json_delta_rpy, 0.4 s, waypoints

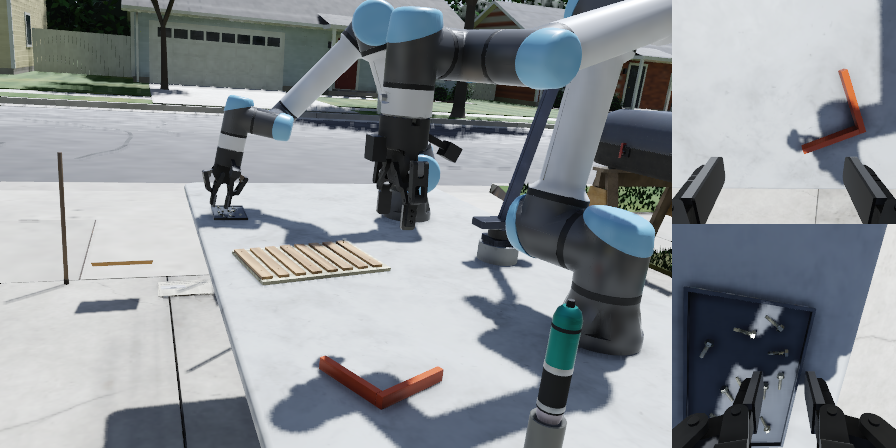R 637 -454 46, 17 2 -99, 98 14 17, 32. L 480 399 231, 0 0 -100, -1 100 0, 85. Camera 846 1185 443, -31 -91 -26, -95 31 7

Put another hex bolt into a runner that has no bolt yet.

{"right": {"position": {"x": 0.0, "y": 0.0, "z": -4.6}, "rotation": {"roll": -0.1, "pitch": -0.2, "yaw": 0.0}}, "left": {"position": {"x": -0.1, "y": 0.2, "z": 0.0}}}
